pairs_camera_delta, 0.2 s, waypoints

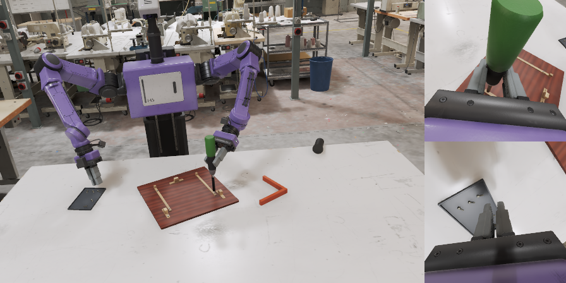R -464 161 1462, 31 94 16, 87 -21 -45, 10. L -2 73 1349, -50 77 -38, -78 -22 59, 31. Base. Camera 1562, -7 -90 -43

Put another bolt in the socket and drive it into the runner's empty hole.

R: position x=-22 y=+2 z=+3 rotation rx=-3.3 ry=-11.9 rz=+3.3 | L: position x=+0 y=-1 z=+0 rotation rx=+0.1 ry=+0.8 rz=+0.3 grip=-31 | base forward=+0 left=+0 turn_left=+0.0
